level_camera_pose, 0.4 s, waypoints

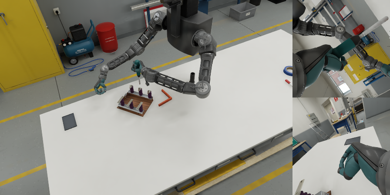R -451 1227 1257, 42 52 -74, -88 5 -47, 0, tips 18 39 106, 19 50 107, 7 44 70, -10 40 62. L -205 1005 1312, -96 2 27, -27 -4 -96, 0, tips 36 -63 103, 20 -36 69, 5 -35 69, -9 -33 63. Base. Camera 1340, -6 71 70, 100 8 0
R387807564542552426412505453000t500500500i500500500m500500500r500500500 L449751578404502527473496404000t500500500i500500500m500500500r500500500 B500500500

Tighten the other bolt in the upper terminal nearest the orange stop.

Rt500501500i500499499 L449756579404503527473496404000t499498499i501492487m499489491r499491492
